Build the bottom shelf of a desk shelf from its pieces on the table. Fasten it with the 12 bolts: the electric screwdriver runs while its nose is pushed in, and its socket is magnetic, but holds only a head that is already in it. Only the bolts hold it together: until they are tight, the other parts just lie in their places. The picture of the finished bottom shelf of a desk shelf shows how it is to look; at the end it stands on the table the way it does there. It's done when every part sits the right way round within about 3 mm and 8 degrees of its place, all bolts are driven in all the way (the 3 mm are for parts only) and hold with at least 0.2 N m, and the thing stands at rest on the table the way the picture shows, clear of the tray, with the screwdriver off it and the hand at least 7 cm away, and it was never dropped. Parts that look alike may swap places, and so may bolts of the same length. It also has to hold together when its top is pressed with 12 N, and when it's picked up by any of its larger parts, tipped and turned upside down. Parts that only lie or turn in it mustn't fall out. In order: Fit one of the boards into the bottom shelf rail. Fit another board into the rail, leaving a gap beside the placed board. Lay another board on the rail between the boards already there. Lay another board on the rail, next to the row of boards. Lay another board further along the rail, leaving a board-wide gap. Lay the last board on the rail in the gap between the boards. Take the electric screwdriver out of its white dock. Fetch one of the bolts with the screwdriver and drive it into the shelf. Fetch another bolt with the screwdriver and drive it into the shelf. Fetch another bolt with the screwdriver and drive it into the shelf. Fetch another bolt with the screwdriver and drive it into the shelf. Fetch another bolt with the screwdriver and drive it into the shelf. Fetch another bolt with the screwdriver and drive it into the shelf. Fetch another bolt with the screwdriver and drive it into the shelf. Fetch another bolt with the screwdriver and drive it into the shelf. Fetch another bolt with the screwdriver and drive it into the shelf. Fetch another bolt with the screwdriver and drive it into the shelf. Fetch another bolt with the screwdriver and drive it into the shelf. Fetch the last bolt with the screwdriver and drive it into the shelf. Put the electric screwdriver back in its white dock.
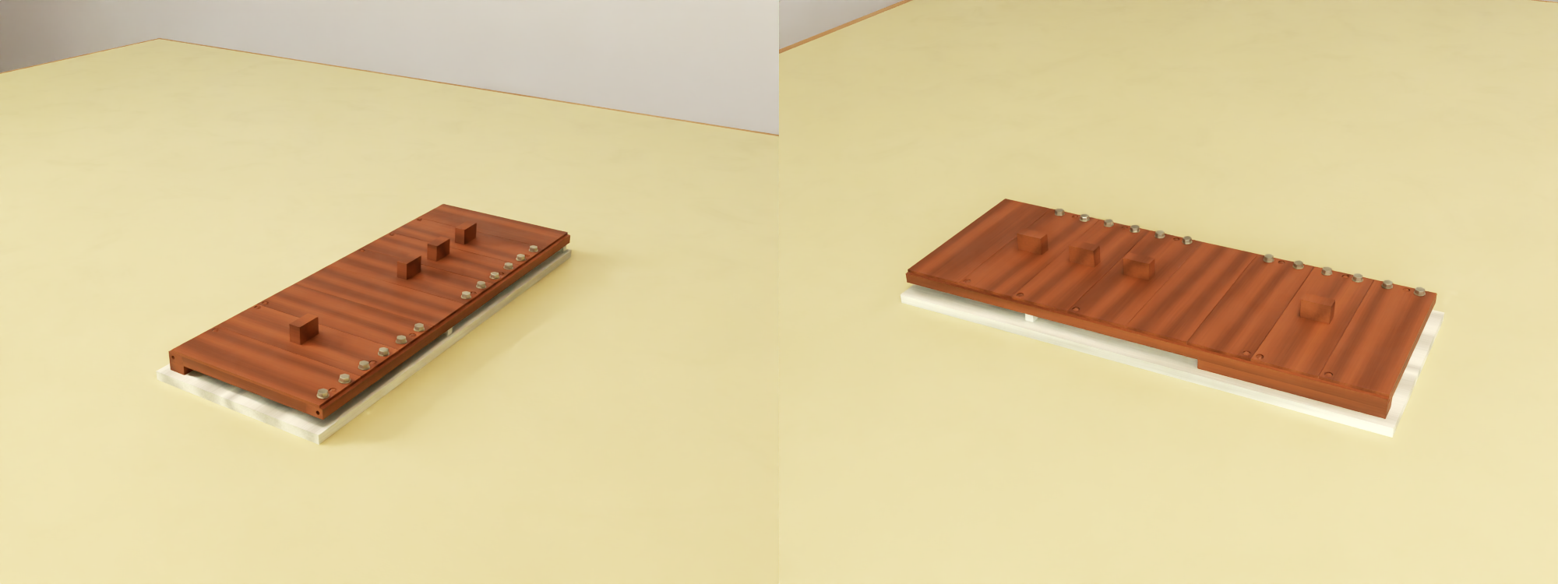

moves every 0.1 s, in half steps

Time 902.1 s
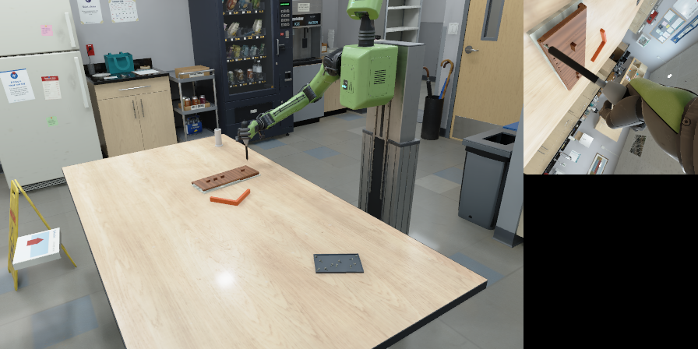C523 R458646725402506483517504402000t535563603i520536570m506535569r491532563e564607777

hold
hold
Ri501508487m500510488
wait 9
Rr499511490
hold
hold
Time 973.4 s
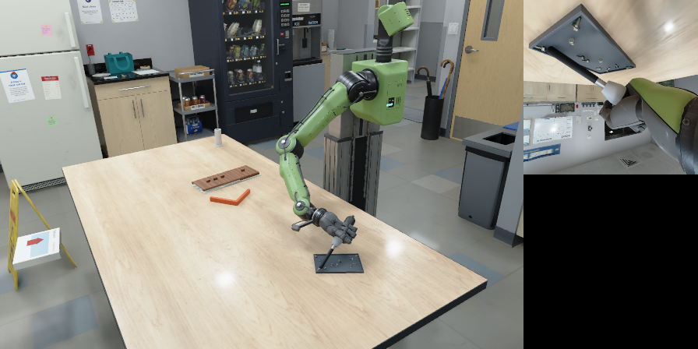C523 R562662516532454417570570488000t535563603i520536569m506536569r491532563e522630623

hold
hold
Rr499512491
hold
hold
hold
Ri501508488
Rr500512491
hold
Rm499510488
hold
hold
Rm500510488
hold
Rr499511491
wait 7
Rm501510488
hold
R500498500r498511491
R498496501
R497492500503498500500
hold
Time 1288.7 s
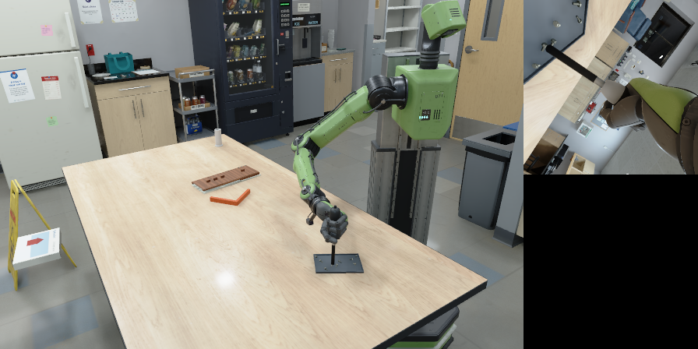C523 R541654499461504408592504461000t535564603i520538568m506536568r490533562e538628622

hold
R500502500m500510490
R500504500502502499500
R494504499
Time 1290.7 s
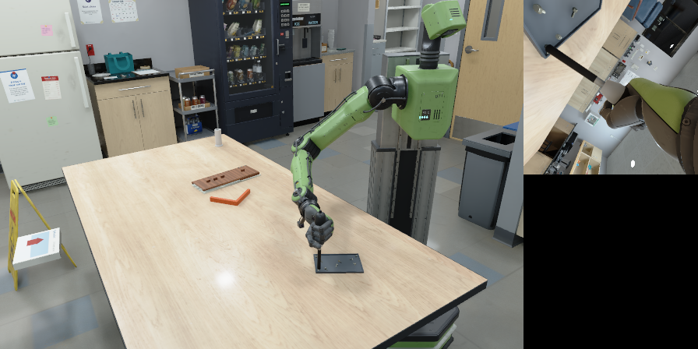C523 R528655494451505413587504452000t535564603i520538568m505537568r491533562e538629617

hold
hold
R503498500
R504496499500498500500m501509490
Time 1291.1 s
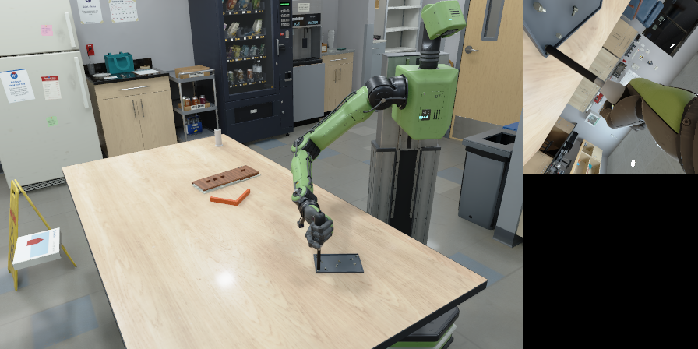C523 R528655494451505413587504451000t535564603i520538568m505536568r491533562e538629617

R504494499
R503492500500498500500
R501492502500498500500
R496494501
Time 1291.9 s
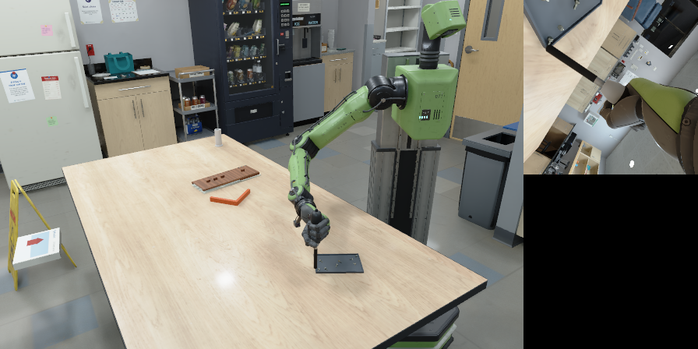C523 R525653494453504412588504453000t535564603i520538568m506536568r491533562e536627617

Rm499509490
hold
hold
hold
R501498502r499511491
hold
hold
hold
Rr500511491
hold
hold
Rm500510490
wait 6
Rm501509490
Rr499511492
hold
hold
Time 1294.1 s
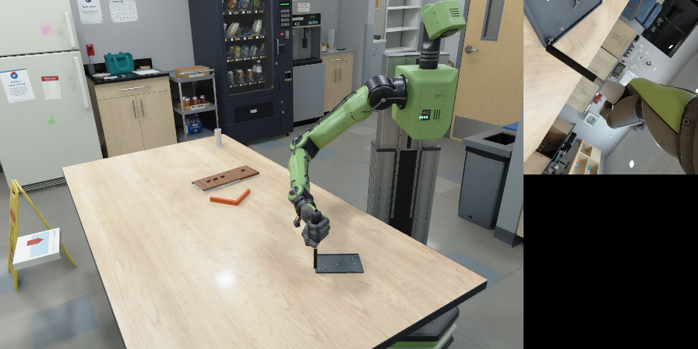C523 R525653494452504412588504453000t535564603i520538568m506536568r491533562e536627617

hold
Rm500509490
hold
Rr498511491
Rm499509490
hold
hold
hold
hold
hold
hold
hold
Rr499511491
hold
hold
Rm500509490
Rr500511491
hold
hold
hold
hold
Rm501509490
hold
hold
Rr499511492
hold
hold
Rm500509490
Rr498511491
Rm499509490
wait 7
Rr499511491
hold
hold
hold
hold
Rr500511491
hold
hold
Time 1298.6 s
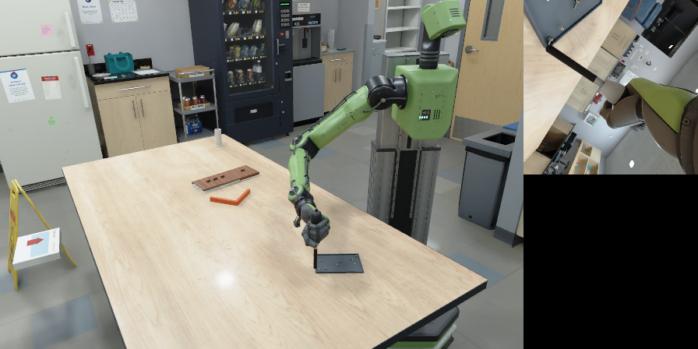C523 R525653494452504412588504453000t535564603i520538568m505536568r491533562e536627617

Rm501509490
hold
hold
Rr499511492
hold
hold
Rm499509490
hold
hold
hold
hold
Rr498511491
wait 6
R502498499500502500500r499511491
R502498493500504500500m501509490
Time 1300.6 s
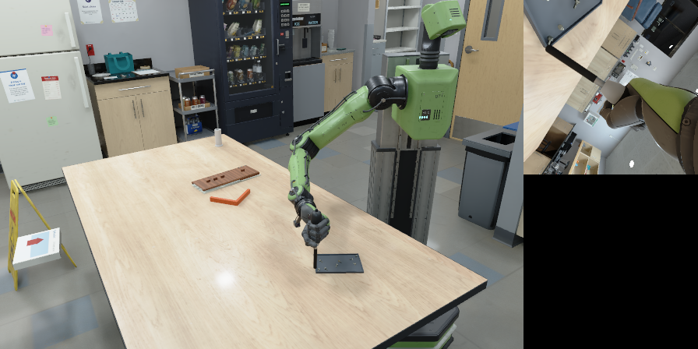C523 R525653494452504412588504452000t535564603i520538568m505536568r490533562e536627617

R504498492500506497500
R504498495
hold
hold
Rr500511491
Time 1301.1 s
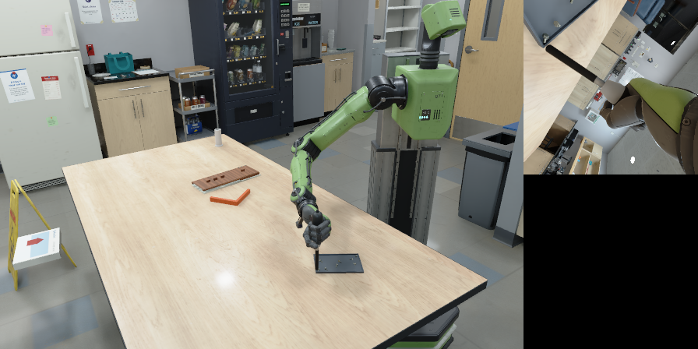C523 R526653493450504414586503450000t535564603i520538568m506536568r491533562e537629616

Rm500509490
hold
hold
hold
Rm499509490
Rr499511492
hold
hold
hold
hold
hold
Rr498510491
hold
hold
hold
hold
Rm500509490
hold
hold
Rr500511492
hold
Rm501509490
hold
hold
hold
hold
hold
Rm500509490
hold
Rm499509490
hold
hold
Rr498510491
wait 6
Rr500511491
hold
hold
Rm500509490
hold
hold
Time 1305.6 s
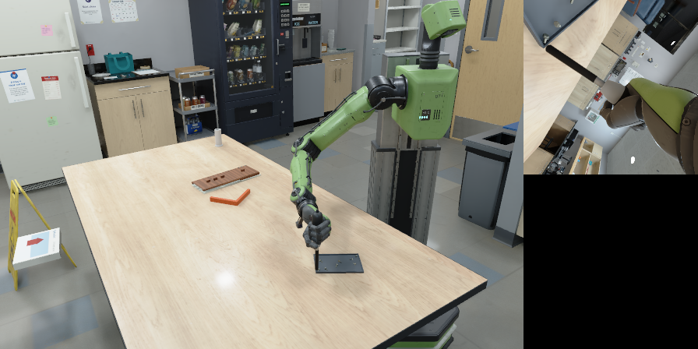C523 R526653493450504414586503450000t535564603i520538568m506536568r491533562e537629616

hold
hold
hold
hold
Rm501509490
hold
Rr499511492
hold
hold
Rm500509490
hold
hold
Rm499509490
hold
hold
Rr498510491
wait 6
Rr500511491
Rm500509490
hold
hold
hold
hold
hold
Rr499511492
R509500505500496500500m501509490
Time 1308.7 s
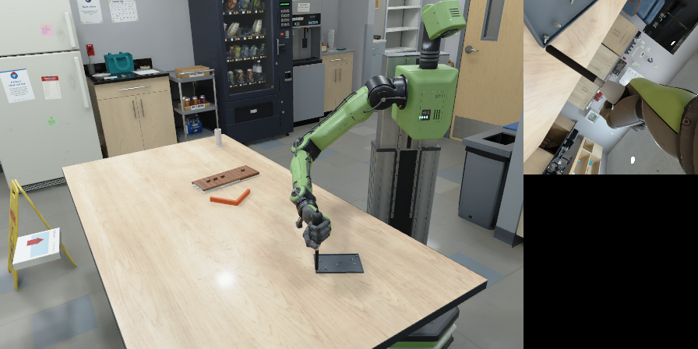C523 R526653493450504414587503450000t535564603i520538568m505536568r491533562e537629616

R519502511500494500500
R516504511
hold
R501502502
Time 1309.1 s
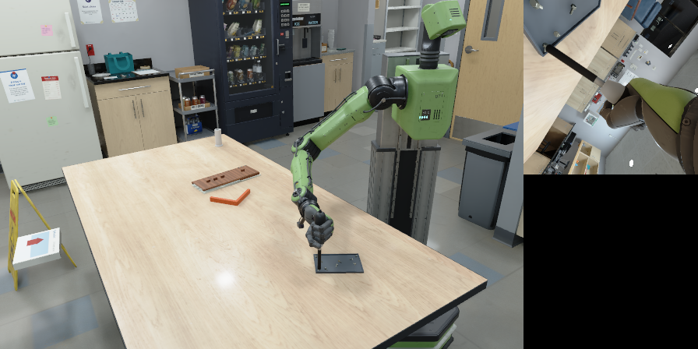C523 R528654494452504412588503452000t535564603i520538568m506536568r491533562e538629617

Rm500509490
R501502502i500507490
R501504502
R501502504500498500500
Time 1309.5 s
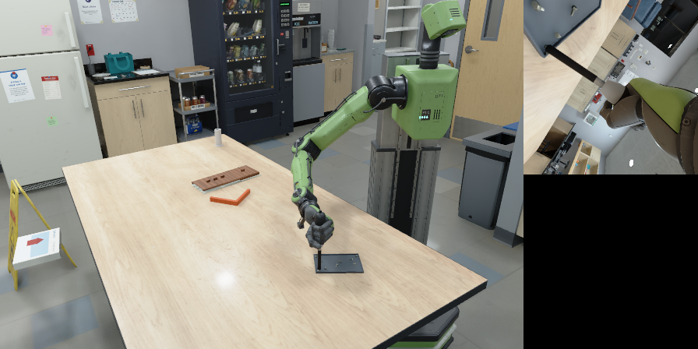C523 R528655494452504412588503452000t535564603i520538568m506536568r491533562e538629617

R502502509502496499500m499509490
hold
R497502500500500500500r499510491
R494502495498502501500i501507490
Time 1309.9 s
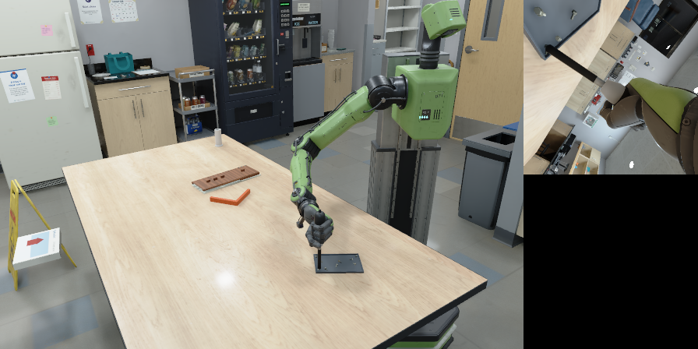C523 R528655495453505412588502453000t535564603i519538568m505536568r491533562e537628618

R495502494501504502500
hold
Rm500509490
R500500500498498501500
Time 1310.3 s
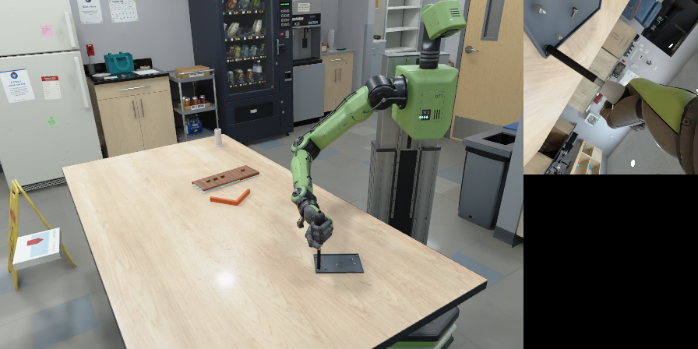C523 R528655495452505412588503452000t535564603i520538568m505536568r491533562e537628618

R500498500
R500496500498498501500
R502494499i501507490
R502492499500498500500m501509490
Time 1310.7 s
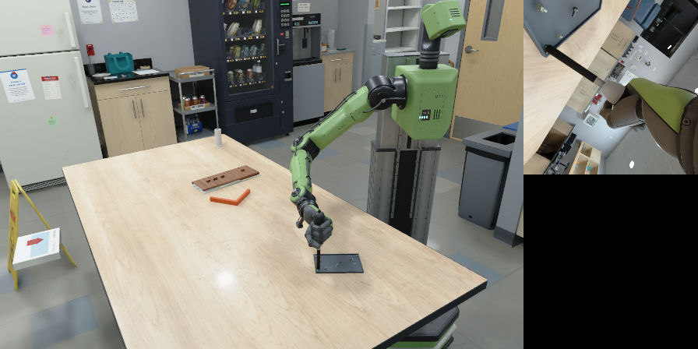C523 R528654494453505412588503453000t535564603i520538568m505536568r491533562e537628618

R502490499500498500500
R492492496500500500500
R484494492500504500500
R485496491500506500500i502507490
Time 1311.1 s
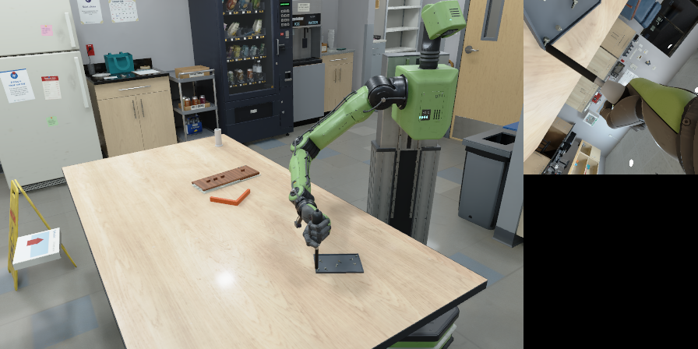C523 R525653493452504412588503452000t535564603i520538568m506536568r491533562e537628617

hold
R500498500m500509490
hold
Ri501507490
Rm499509490
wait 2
Ri500507490
hold
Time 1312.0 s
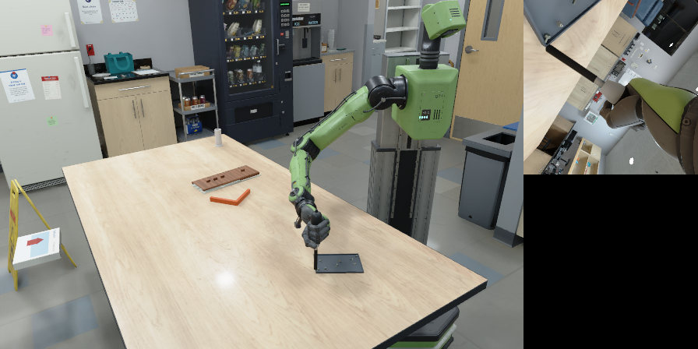C523 R525653493451504413587503451000t535564602i520538568m505536568r491533562e537628616

R501498502502500499500
hold
Rr499511492
hold
hold
hold
Rm500509490
hold
Ri501507489
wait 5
Rm501509490
hold
Rr499510491
hold
hold
Ri502507490m500509490
hold
hold
hold
Ri501507490m499509490
hold
hold
hold
hold
Ri500507490
hold
hold
hold
hold
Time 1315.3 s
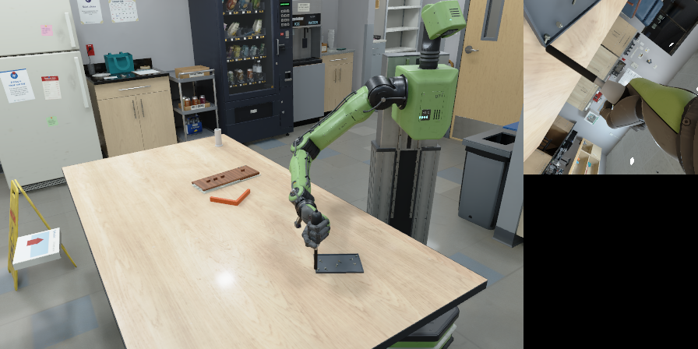C523 R525653493451504413587503451000t535564602i520538568m505536568r491533562e537628616

Rr499511492
Rm500509490
hold
hold
hold
Ri501507490
hold
hold
Rm501509490
hold
hold
hold
hold
Rm500509490
Rr499511491
hold
hold
hold
Rm499509490
hold
Ri502507490
hold
hold
hold
hold
Ri501507490m500509490
hold
hold
hold
hold
Ri500507490
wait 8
Rm501509490
Ri501507489
hold
R520496510500492500500r500511491
R550490522501482502500m500509490
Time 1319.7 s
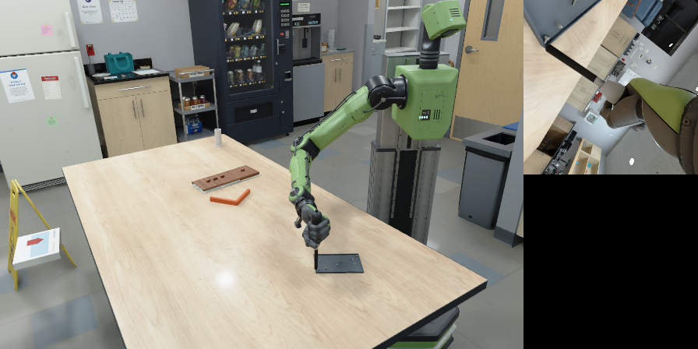C523 R526653494453504412588503453000t535564603i520538568m506536568r491533562e537628617

R566488530503478500500
R566492530502480499500
R561500529500482500500
R556508530500486500500
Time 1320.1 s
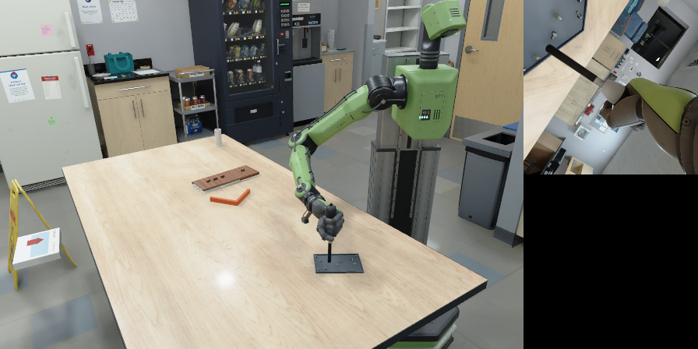C523 R540652499466504406594503466000t535564603i520538568m506536568r491533562e535625622

R541508524502490499500m499509490
Rr499511491
hold
R500498500
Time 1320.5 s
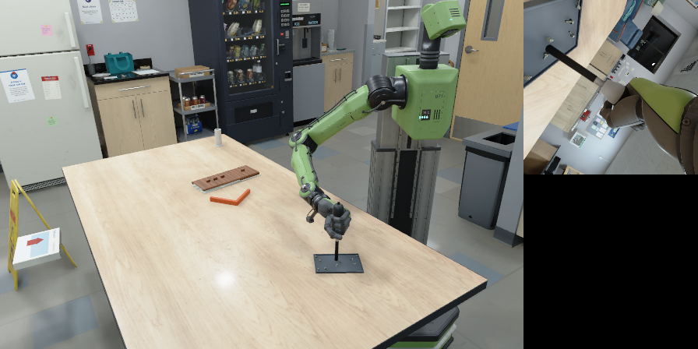C523 R546653502470504405595503470000t535564603i520538568m505536568r491533562e536625624

Ri501507490
Rr498510491
hold
hold
hold
hold
Rm500509490
hold
hold
Rr500511491
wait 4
Rr499511492
hold
Rm501509490
hold
hold
hold
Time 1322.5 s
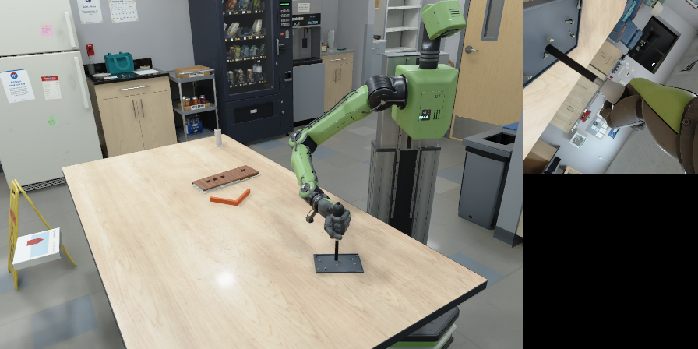C523 R546653502470504405595503470000t535564603i520538568m505536568r491533562e535625624

Rm500509490
hold
hold
hold
Rm499509490
hold
hold
hold
Rr498510491
hold
hold
hold
hold
Rr499511491
Rm500509490
hold
hold
Rr500511491
hold
hold
hold
hold
hold
hold
Rm501509490
hold
Rr499511492
hold
Rm500509490
hold
hold
hold
Rm499509490
Rr498510491
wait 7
Rm500509490
Rr500511492
hold
hold
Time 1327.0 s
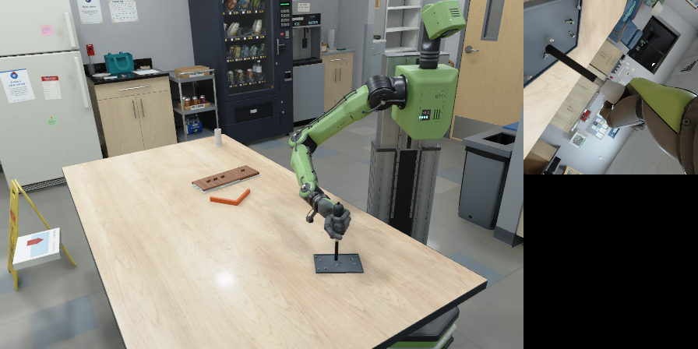C523 R546653502470504405595503470000t535564603i520538568m505536568r491533562e535625624

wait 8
R503500500r499510491
R512500503503502500500
R520502502m501509490
R514502502502502499500
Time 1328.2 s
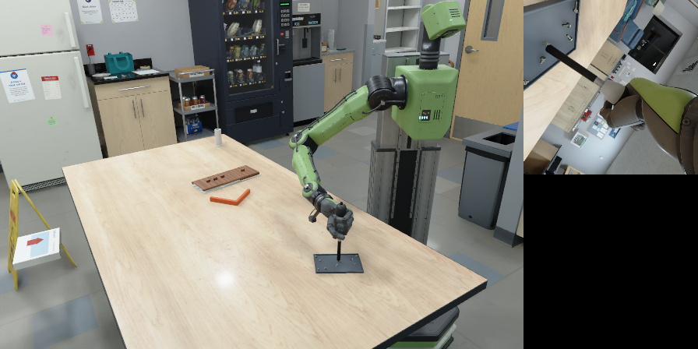C523 R548654502469505405595504469000t535564603i520538568m506536568r491533562e536626625

R504504502500502500500
R500502503500502500500m500509490
R500504503502502499500
R500504500502502499500
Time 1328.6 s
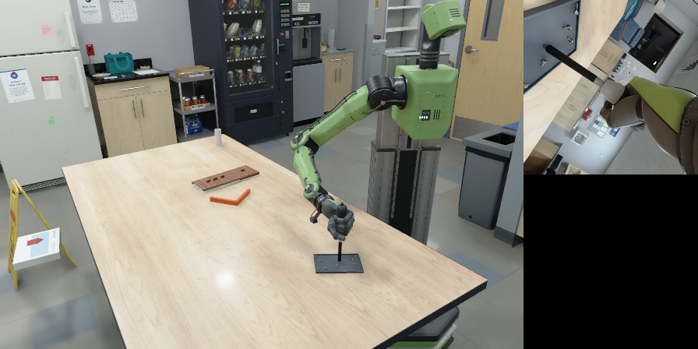C523 R548654503468504405595503468000t535564603i520538568m506536568r491533562e537627625

R500504497503504500500
R505504494501508502500
R510502490500510500500
R513502487499512498500
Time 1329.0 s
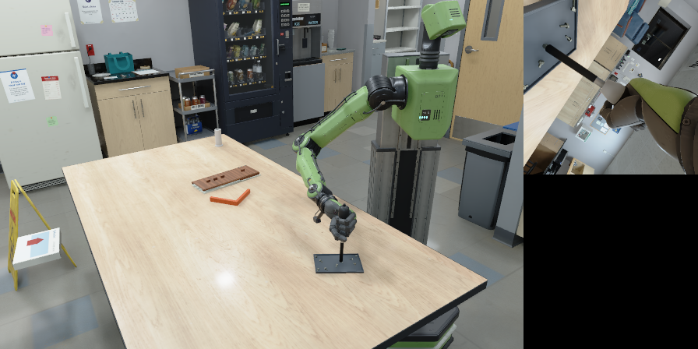C523 R549655501462505407593504463000t535564603i520538568m506536568r491533562e539629625

R515502486499512498500m499509490
R515502486500512500500
R515502486500512500500
R515502486498512501500
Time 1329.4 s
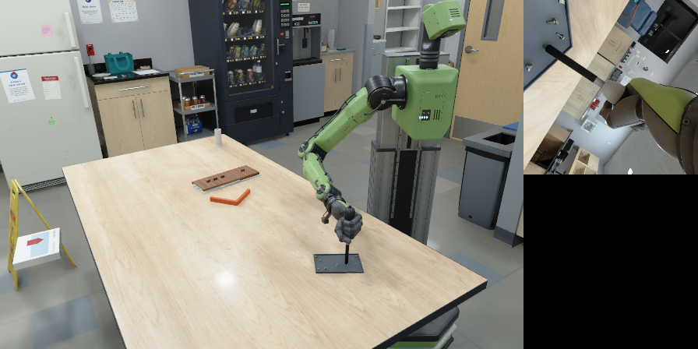C523 R551655499455505411589504455000t535564603i520537568m505536568r491533562e545635624

R515502486500510500500
R515502486499510498500m500509490
R515502486499508498500
R515502486498508501500
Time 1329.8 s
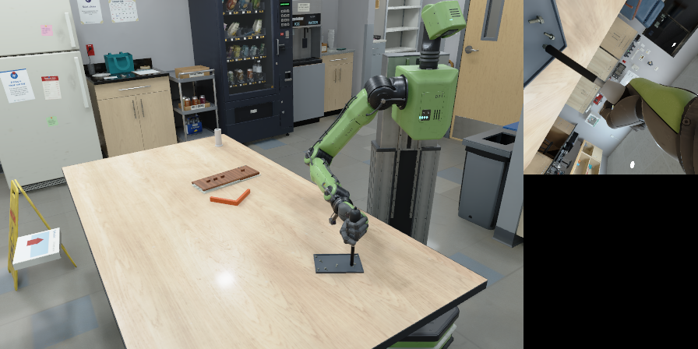C523 R554655497449505414586504449000t535564603i520537568m505536568r491533562e551641623

R515502483498508501500
R515502483500508500500
R515502483499506498500r499511492
R512502486497504500500
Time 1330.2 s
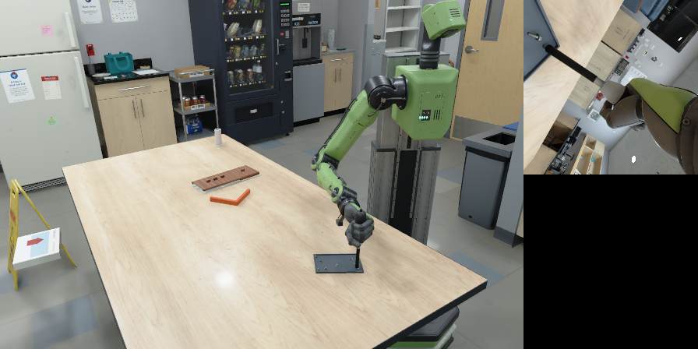C523 R557655494444505417583503444000t535564603i520538568m505536568r491533562e557646620

R507502489
R505502494500502500500m501509490
R505502494
hold
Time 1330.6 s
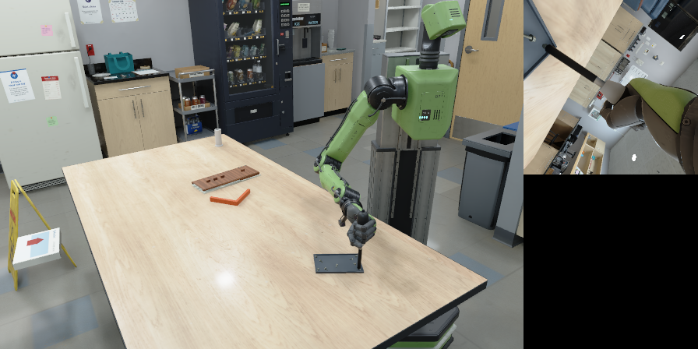C523 R558655494443505418582504443000t535564603i520538568m506536568r491533562e559647619

hold
R500500497
R500498497m500509490r499510491
R500496497
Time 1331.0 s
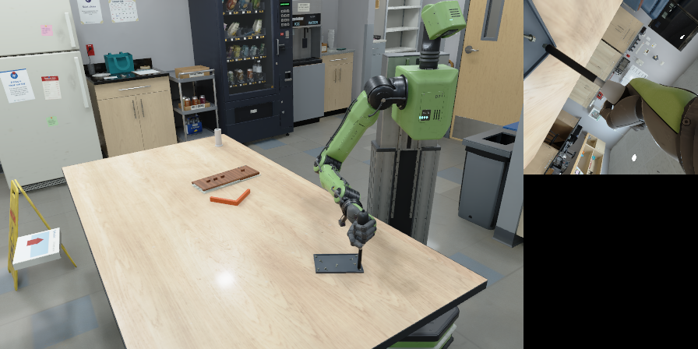C523 R558655494443505418582504443000t535564603i520538568m506536568r491533562e559647619

R500494497
R500492497
R499492498
R490494500500498500500
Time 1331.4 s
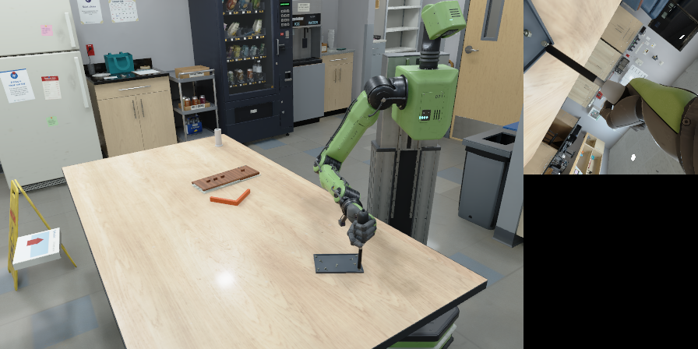C523 R557653493443505418582504443000t535564603i520538568m506536568r491533562e559647619

R483496501
hold
Rm499509490
hold
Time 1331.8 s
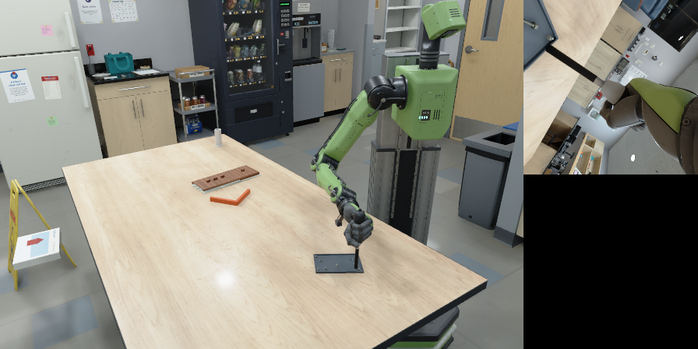C523 R555653493444504417583504444000t535564603i520538568m505536568r491533562e557646619

hold
hold
R498498501
hold
Rm500509490
